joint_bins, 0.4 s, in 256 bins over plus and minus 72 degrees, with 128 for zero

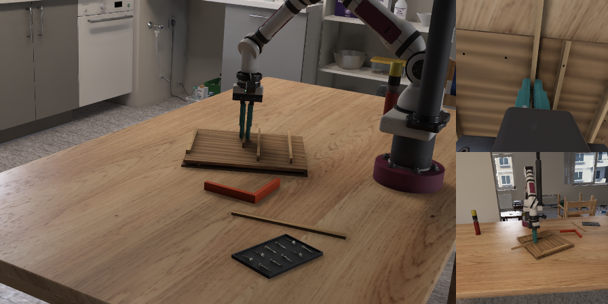R joints -3 48 90 -13 48 54, 453 23 35, 0 0 -100, -90 -43 0, 5. Camera -309 1556 567, 44 -84 -32, -87 -49 6

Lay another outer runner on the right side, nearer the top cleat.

126 127 127 127 130 130 0
